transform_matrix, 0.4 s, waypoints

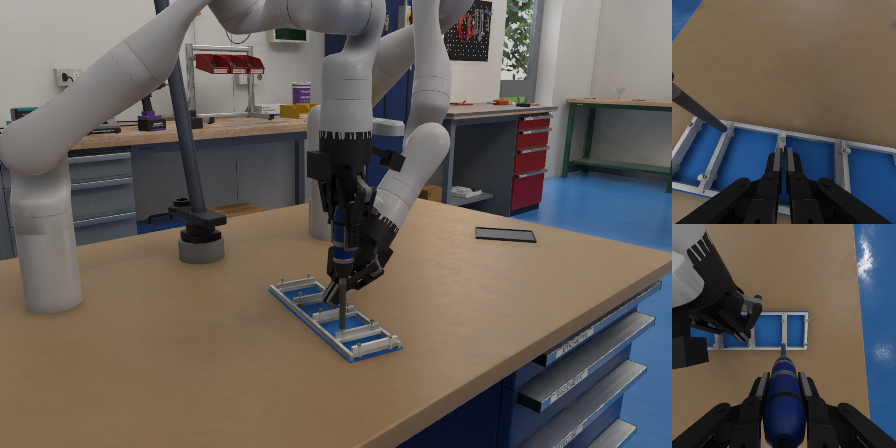R 516 -43 182, 0 0 -100, 97 -23 0, 31. L 440 10 49, -4 -67 -74, -100 6 0, 4. Camera 1093 -584 408, -71 65 -26, 67 74 1
right matrix: 0.234 0.972 0.001 0.516 0.972 -0.234 0.000 -0.043 0.001 0.001 -1.000 0.182; gripper: 0.031
left matrix: -0.050 -0.998 -0.039 0.440 -0.742 0.063 -0.667 0.010 0.668 -0.004 -0.744 0.049; gripper: 0.004

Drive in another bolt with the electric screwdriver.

right matrix: 0.235 0.972 0.004 0.516 0.972 -0.235 -0.001 -0.043 0.000 0.004 -1.000 0.178; gripper: 0.000
left gripper: 0.007
